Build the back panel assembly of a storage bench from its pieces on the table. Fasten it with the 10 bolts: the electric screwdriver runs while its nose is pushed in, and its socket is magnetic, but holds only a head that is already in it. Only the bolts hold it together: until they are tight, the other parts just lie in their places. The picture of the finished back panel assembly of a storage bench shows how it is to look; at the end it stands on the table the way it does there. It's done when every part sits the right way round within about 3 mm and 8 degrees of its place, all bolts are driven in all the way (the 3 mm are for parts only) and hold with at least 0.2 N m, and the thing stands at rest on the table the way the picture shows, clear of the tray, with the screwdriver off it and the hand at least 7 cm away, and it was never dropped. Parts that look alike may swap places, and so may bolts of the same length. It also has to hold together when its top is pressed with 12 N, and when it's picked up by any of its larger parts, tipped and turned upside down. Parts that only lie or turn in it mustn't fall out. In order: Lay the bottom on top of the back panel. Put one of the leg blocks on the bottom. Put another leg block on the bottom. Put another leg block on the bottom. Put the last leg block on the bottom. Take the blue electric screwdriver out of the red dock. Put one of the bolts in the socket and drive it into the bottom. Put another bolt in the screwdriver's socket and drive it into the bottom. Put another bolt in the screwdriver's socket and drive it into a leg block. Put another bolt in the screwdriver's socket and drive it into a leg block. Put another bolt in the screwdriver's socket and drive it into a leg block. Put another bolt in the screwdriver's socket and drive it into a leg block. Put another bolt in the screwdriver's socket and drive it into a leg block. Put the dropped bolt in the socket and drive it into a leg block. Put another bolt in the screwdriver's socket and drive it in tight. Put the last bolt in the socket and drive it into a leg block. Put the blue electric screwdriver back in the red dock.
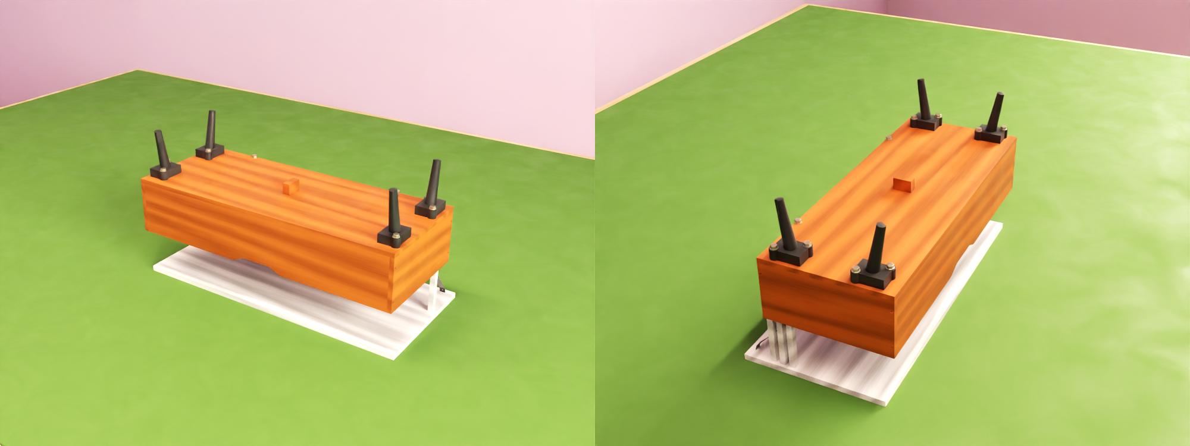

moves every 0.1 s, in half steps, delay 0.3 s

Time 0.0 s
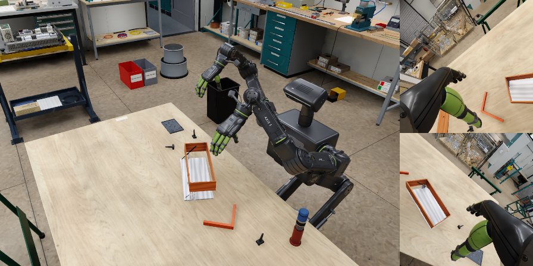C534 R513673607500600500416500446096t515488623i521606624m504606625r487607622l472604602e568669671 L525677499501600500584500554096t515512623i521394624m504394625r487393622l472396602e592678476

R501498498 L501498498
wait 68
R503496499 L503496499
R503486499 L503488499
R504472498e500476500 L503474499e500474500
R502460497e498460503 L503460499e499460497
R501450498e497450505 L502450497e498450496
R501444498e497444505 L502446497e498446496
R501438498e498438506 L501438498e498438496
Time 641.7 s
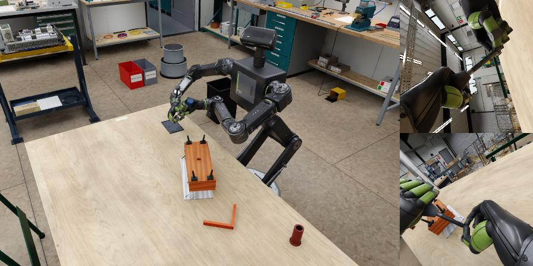C534 R473736638563532429424506435000t517540606i519552608m507544569r490541561l479540555e495709755 L473712617439522424578532446000t516457624i517447623m506458579r490462575l477464573e548709569

Rt502506497
Ri502492495m500500498l500500499
Rt501506498
Rr500501499
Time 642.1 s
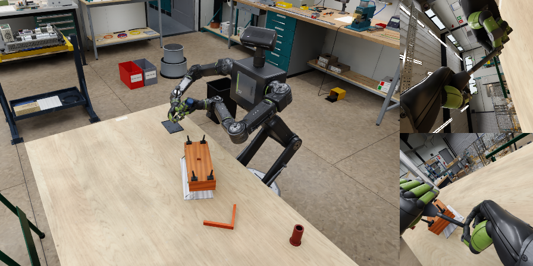C534 R473736638563532429424506435000t517540606i519552608m507544569r490541561l479540555e495709755 L473712617439522424578532446000t516457624i517447623m506458579r490462575l477464573e548709569

Rt501505498i501493495
hold
Rt501506497i501492494
Rt501505498i501493495
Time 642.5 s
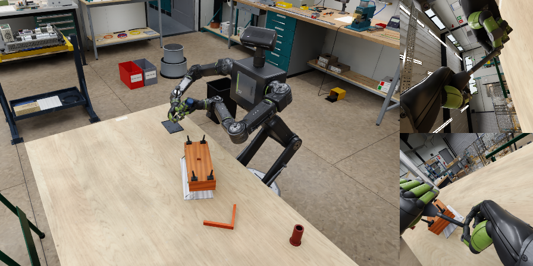C534 R473736638563532429424506435000t517540606i519552608m507544567r490542560l478540554e495709755 L473712617439522424578532446000t516457624i517447623m506458579r490462575l477464573e548709569

Rt501503499i501494496
Rt501505498m500500501
Rt501506497
Rt501507496i500495497
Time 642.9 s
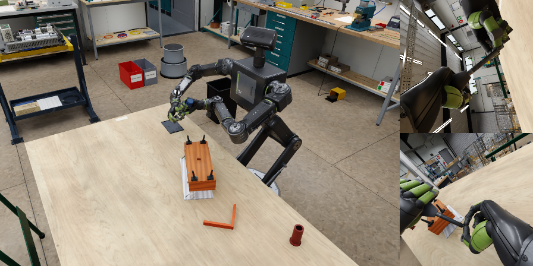C534 R473736638563532429424506435000t517539606i520550607m507544567r490542560l478540554e495709755 L474712617439522424578532446000t516457624i517447623m506458579r490462575l477464573e548709569

Rt501508496i500494497m500500499
hold
Rt501508496i501493496
Rt502509495i502492495r500500499l500500499
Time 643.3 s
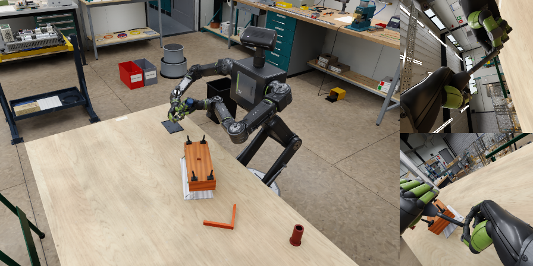C534 R473736638563532429424506435000t517540606i520550607m507544568r490542560l478540554e495709755 L473712617439522424578531446000t516457624i517447623m506458579r490462575l477464573e548709569

Rt501510495m500501499
hold
Rt502509495
hold
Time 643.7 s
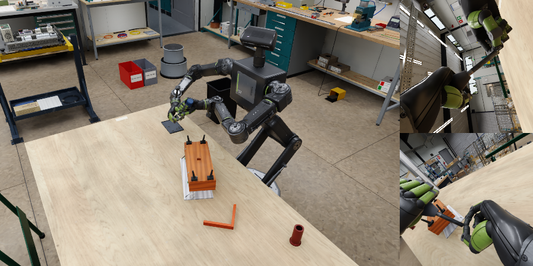C534 R473736638563532429424506435000t517540606i520549607m507544567r490542559l478540554e495709755 L473712617439522424578531446000t516457624i517447623m506458579r490462575l477464573e548709569

Rt502510495i502491495
Rt502510494i502491494m500500499r500500499
Rt502511494
Ri502490493l500501499
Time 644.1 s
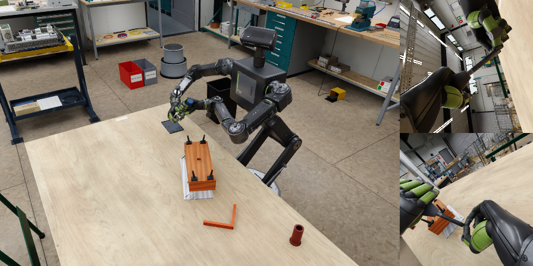C534 R473736638563532429424506435000t517540606i519550607m507545566r490542559l478540553e495709755 L473712617439522424578531446000t516457624i517447623m506458579r490462575l477464573e548709569

Rt502512493
Rm500500499r499501499
Ri502489493
Rt502513492i502489492l501500499
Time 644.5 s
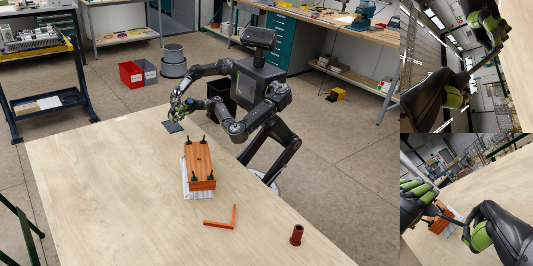C534 R473736638563532429424506435000t517541606i520550607m507545565r490542558l478541553e495709755 L473712617439522424578531446000t516457624i517447623m506458579r490462575l477464573e548709569

Rr500500499
Ri503488492m500500499
Rt503514492
Rt503514491i503488491r500501499
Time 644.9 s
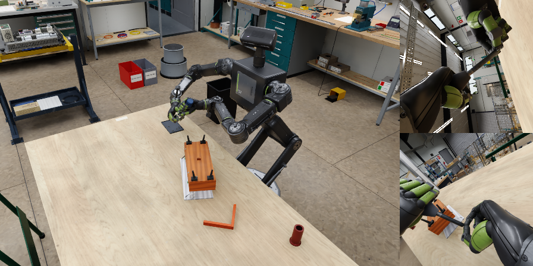C534 R473736638563532429424506435000t517541606i520550607m507545564r490542557l478541552e495709755 L473712617439522424578531446000t516457624i517447623m506458579r490462575l477464573e548709569

Rl500500499
Ri503487491m500500499
hold
hold
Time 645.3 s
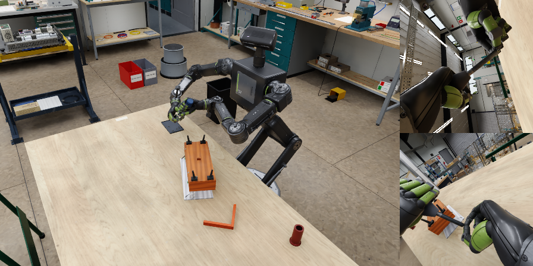C534 R473736638563532429424506435000t517541606i519550607m507545564r490543557l479541552e495709755 L473712617439522424578531446000t516457624i517447623m506458579r490462575l477464573e548709569

hold
hold
hold
hold
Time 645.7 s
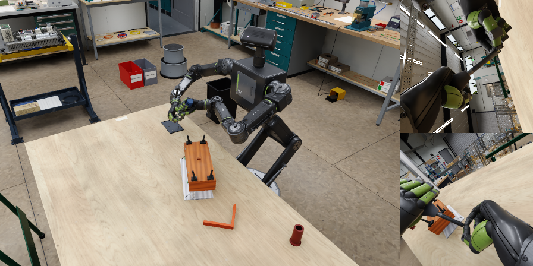C534 R473736638563532429424506435000t517541606i519550607m507545563r490543556l478541551e495709755 L473712617439522424578531446000t516457624i517447623m506458579r490462575l477464573e548709569

R505494497
R503498498
R502502499
R502504499
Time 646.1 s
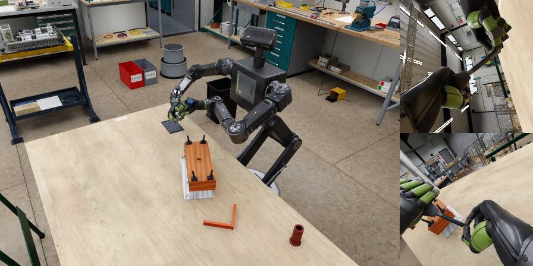C534 R473736638563532429424505435000t517541606i519550607m507545563r490543556l478541551e495709755 L473712617439522424578531446000t516457624i517447623m506458579r490462575l477464573e548709569

R502504499t503513492i503489492m500500501l500500501
R502504499t502506496i501497496m499499505r500498504
R496498505t501497499i499506499m499499510r500496506l501498505 L506490499e497490499
R482492516t501494500i499509500m499500507r500498505l501498508 L513472490
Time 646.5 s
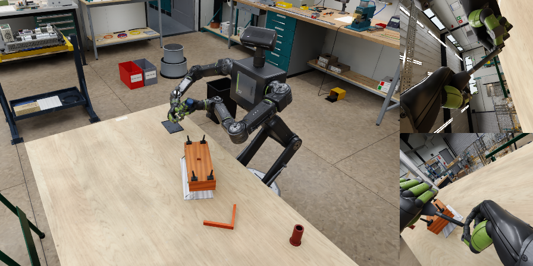C534 R473738638563532429424505435000t517541606i519550608m507545563r490543556l478541551e495710754 L473713617439521424578531446000t516457624i517447623m506458579r490462575l477464573e548709569

R462490523506502506500i499508501m500500503 L518458472501502497500
R447490525513504513500m500500502r500500502 L521450454497508490500
R444490523521506520500m500500502r500500502 L523446437492514486500
R453492519530508526500r500500502 L520448429488516484500e556436419
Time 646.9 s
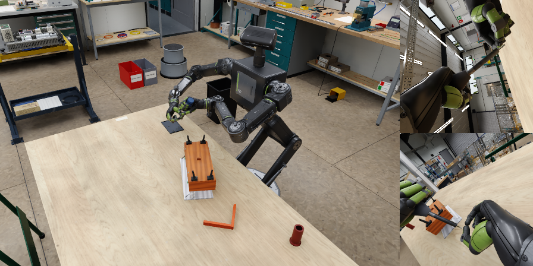C534 R470737641563533429424505435000t518537606i519556607m506544571r490540562l479539557e496710755 L475710616439521424578531446000t516457624i517447623m506458579r490462575l477464573e548708568

R462494518537510529500m500500502r500500502 L521452426485518483500
R472496519538512531500r500500502 L522460428483522484500
R476498519538512531500r500500502 L525468429479522485500
R483498518539512530500 L528474431477522486500e598438445
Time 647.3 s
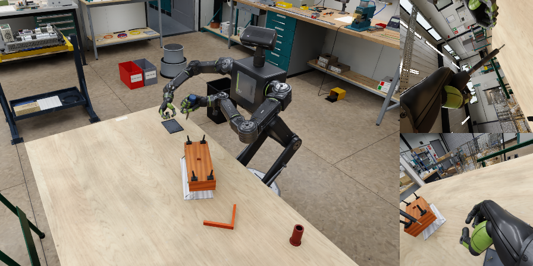C534 R458737646552555435420504440002t518535606i518559608m506544573r490540564l479539559e492702756 L479699602433522429575518436000t516457624i517447623m506458579r490462575l477464573e557697553

R485500518541514529500 L531482435477524488500
R485500518541516529500 L533494438477522493500
R490504518543516528500 L529512452481518495500
R494502520544516527500 L523526472487512498500
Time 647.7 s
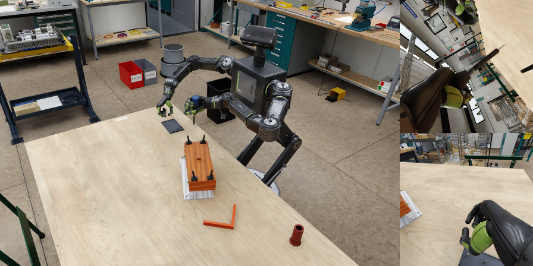C534 R451738651531582452414502448002t518535606i518559608m506543574r490540566l479539559e490693756 L484693587424518438563498423000t516457624i517447623m506458579r490462575l477463573e577684538

R497506523542520523500 L517536490495506499500
R500510523541524522500 L512538500
R509520527535528516500 L508532502501500497500
R524528532521532508500 L508526502
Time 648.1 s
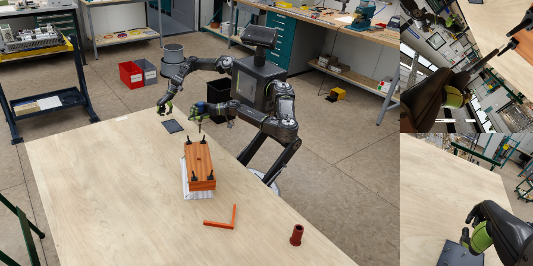C534 R448739656508597478408499460002t518535606i518559608m506543574r490540566l479539559e487693752 L489697578417512445553486417000t516457624i517447623m506458579r490462575l477463573e595681533

R543540537511534503500 L507518503
R559548535504532500500 L504506502
R564550529502524499500
R563542518500514500500
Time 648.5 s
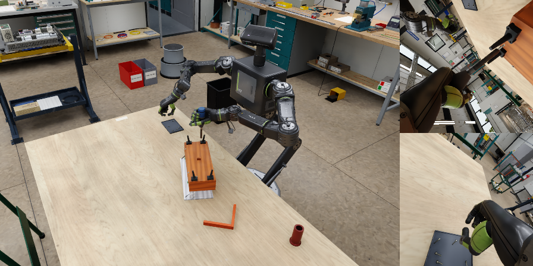C534 R451745664496600499402496482002t518535606i518559608m506543574r490540566l479539559e484698746 L490704578417513445553485416000t516457624i517447623m506458579r490462575l477463573e598686534

R551534511500508500500e502520499
R532526506 L503498501e499496498
R515514502502500499500
R507504500 L503494501500500500500
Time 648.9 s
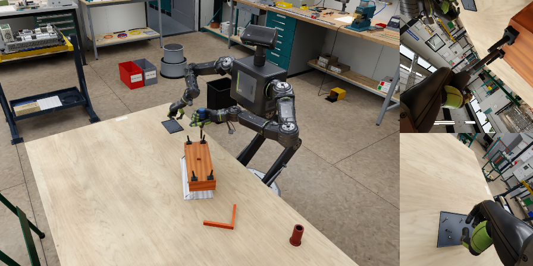C534 R464755669496600500400496497002t518535606i518559608m506543574r490540566l479539559e486704747 L490705579417513445553485416000t516457624i517447623m506458579r490462575l477463573e598686534

hold
hold
hold
hold
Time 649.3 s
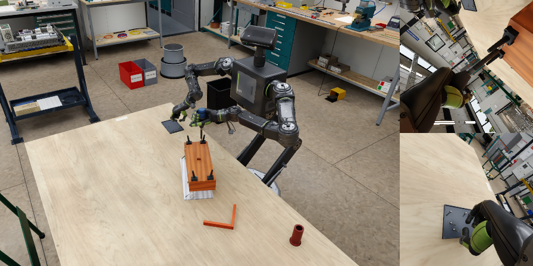C534 R467758669496600500400496498002t518535606i518559608m506543574r490540566l479539559e486705746 L490705579417513445553485416000t516457624i517447623m506458579r490462575l477463573e598686534

hold
hold
hold
hold
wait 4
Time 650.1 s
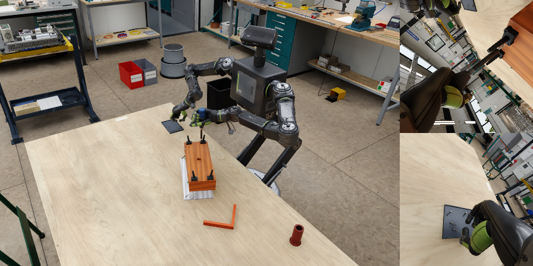C534 R467758669496600500400496498002t518535606i518559608m506543574r490540566l479539559e486705746 L491705579417513445553485416000t516457624i517447623m506458579r490462575l477463573e598686533

hold
hold
hold
hold
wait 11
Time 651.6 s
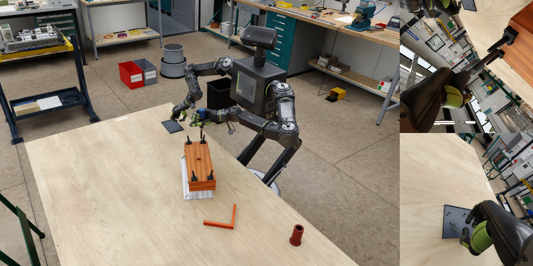C534 R467758669496600500400496498002t518535606i518559608m506543574r490540566l479539559e486705746 L491705579417513445553485416000t516457624i517447623m506458579r490462575l477463573e598686534

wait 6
L499498498
L497498495
L500500496
L501500497
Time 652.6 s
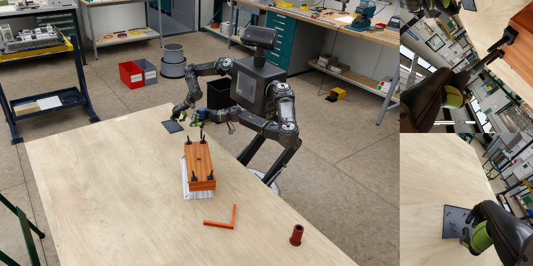C534 R467758669496600500400496498002t518535606i518559608m506543574r490540566l479539559e486705746 L490705579417513445553485416000t516457624i517447623m506458579r490462575l477463573e598686534

hold
L503498501
L503500501
L503502501
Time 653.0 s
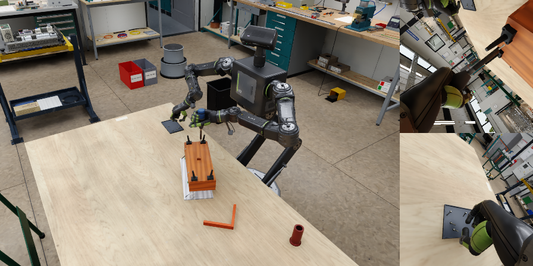C534 R467758669496600500400496498002t518535606i518559608m506543574r490540566l479539559e486705746 L490705578417513445553485416000t516457624i517447623m506458579r490462575l477463573e598686534

L501502502
L501502502
hold
hold
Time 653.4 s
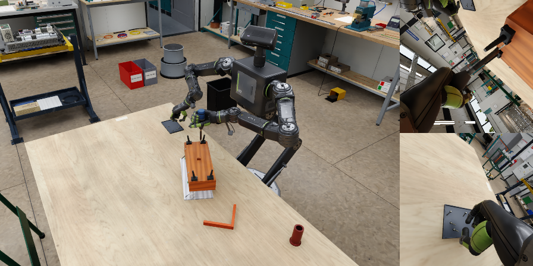C534 R467758669496600500400496498002t518535606i518559608m506543574r490540566l479539559e486705746 L490706578417513445553485416000t516457624i517447623m506458579r490462575l477463573e598687534

hold
hold
hold
hold
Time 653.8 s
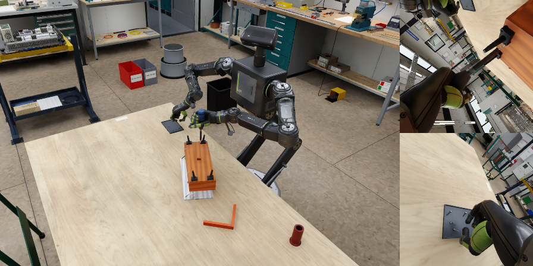C534 R467758669496600500400496498002t518535606i518559608m506543574r490540566l479539559e486705746 L490707578417513445553485416000t516457624i517447623m506458579r490462575l477463573e598687534

hold
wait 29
L503496501
L503492501
L505490501
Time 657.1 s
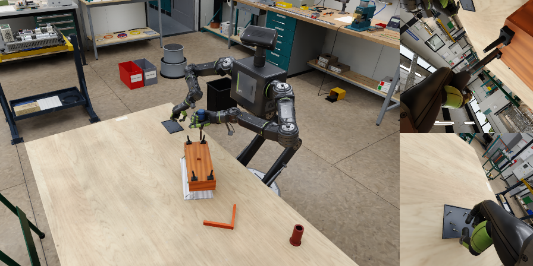C534 R467758669496600500400496498002t518535606i518559608m506543574r490540566l479539559e486705746 L490707578417513445553485416000t516457624i517447623m506458579r490462575l477463573e598687534

hold
hold
hold
L503498501
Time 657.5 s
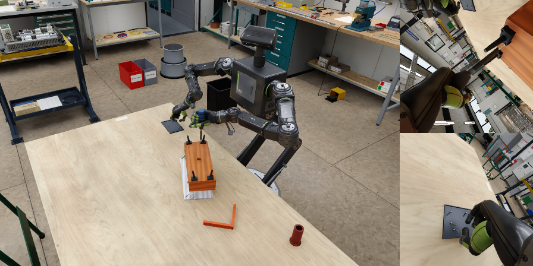C534 R467758669496600500400496498002t518535606i518559608m506543574r490540566l479539559e486705746 L490706578417513445553485416000t516457624i517447623m506458579r490462575l477463573e598687534

L503500501
L503500501
L503502501
hold
hold
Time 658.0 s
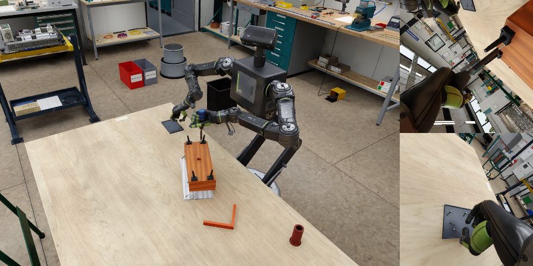C534 R467758669496600500400496498002t518535606i518559608m506543574r490540566l479539559e486705746 L490706578417513445553485416000t516457624i517447623m506458579r490462575l477463573e598687534

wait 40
L501498502
L503502501
L503504501
L503506501
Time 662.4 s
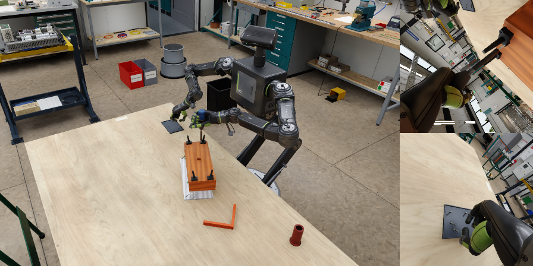C534 R467758669496600500400496498002t518535606i518559608m506543574r490540566l479539559e486705746 L490707578417513445553485416000t516457624i517447623m506458579r490462575l477463573e598688534

L501504502
L501502502
L503502501
L503504501
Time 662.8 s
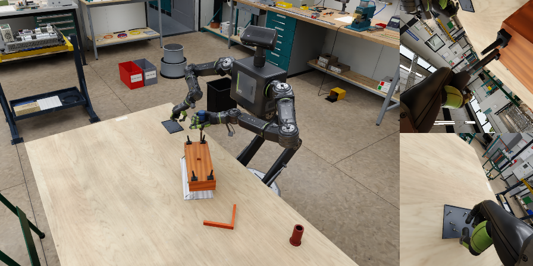C534 R467758669496600500400496498002t518535606i518559608m506543574r490540566l479539559e486705746 L490708578417513445553485416000t516457624i517447623m506458579r490462575l477463573e598689534

hold
L502506499
L503506501
L503506501
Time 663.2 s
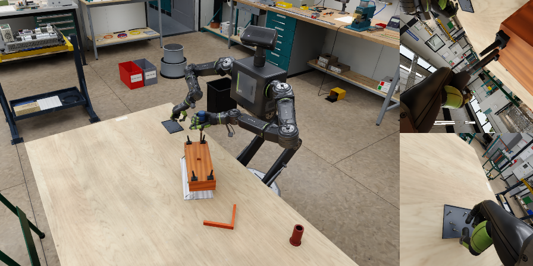C534 R467758670496600500400496498002t518535606i518559608m506543574r490540566l479539559e486705746 L490709578417513445553485416000t516457624i517447623m506458579r490462575l477463573e598689534

L503506501
L503506501
L503506501
hold
hold
